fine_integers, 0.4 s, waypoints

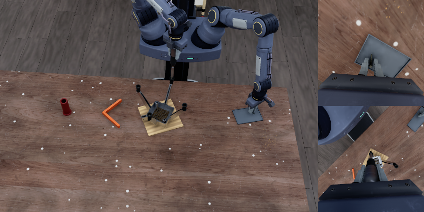R 365 -35 368, 0 0 -100, 59 81 0, 31. L 408 418 18, 0 -1 -100, 63 -77 1, 15. Base. Camera 1623 -54 1661, -59 -2 -81, -7 100 2
36496,-3525,36809,9652,29877,-70,3115,40829,41843,1827,29527,10562,-14,1467,0,0,0

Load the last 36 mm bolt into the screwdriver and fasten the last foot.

36477,-3487,35871,9676,29879,-59,1,40802,41849,1496,29528,10561,-24,1467,-2,25,1
